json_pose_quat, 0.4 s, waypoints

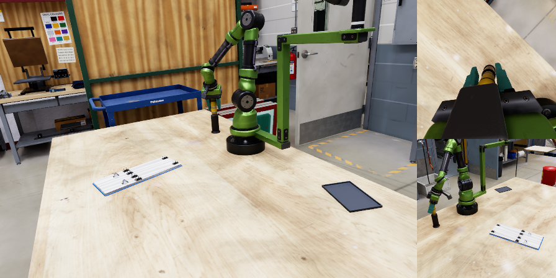R -6 -302 133, -26 -33 -91, -79 61 0, 40. Camera 621 1013 473, -38 -86 -33, -90 43 -8
{"arm": {"position": [-0.006, -0.302, 0.133], "rotation": [0.195, 0.431, -0.876, 0.095], "gripper": 0.040}}

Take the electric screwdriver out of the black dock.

{"arm": {"position": [-0.006, -0.302, 0.136], "gripper": 0.000}}
